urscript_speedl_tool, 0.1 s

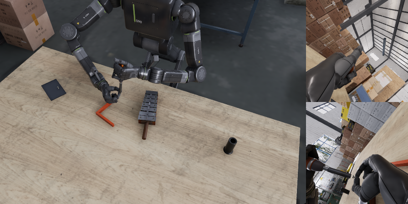R -156 944 824, 94 -20 -28, -28 4 -96, 0, tips 18 38 106, 19 52 108, 7 45 64, -10 42 57, -22 41 52. L -186 751 869, -83 -24 51, 46 21 86, 0, tips 69 -94 79, 22 -33 69, 5 -29 61, -12 -28 58, -29 -50 73. Base. Camera 1083, 1 77 64, 100 -1 0

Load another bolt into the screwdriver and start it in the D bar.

speedl(in_tool([0.010, 0.002, 0.006, 0.14, 0.10, -0.03]), a=5) # right
rq_move(255) # right
set_thumb([0.000, 0.000, 0.000]) # right
set_index([0.000, 0.000, 0.000]) # right
set_middle([0.000, 0.000, 0.000]) # right
set_ring([0.000, 0.000, 0.000]) # right
set_little([0.000, 0.000, 0.000]) # right
speedl(in_tool([0.000, 0.000, 0.000, 0.00, 0.00, 0.00]), a=5) # left
rq_move(255) # left
set_thumb([0.000, 0.000, 0.000]) # left
set_index([0.000, 0.000, 0.000]) # left
set_middle([0.000, 0.000, 0.000]) # left
set_ring([0.000, 0.000, 0.000]) # left
set_little([0.000, 0.000, 0.000]) # left
set_base([0.000, 0.000, 0.00])
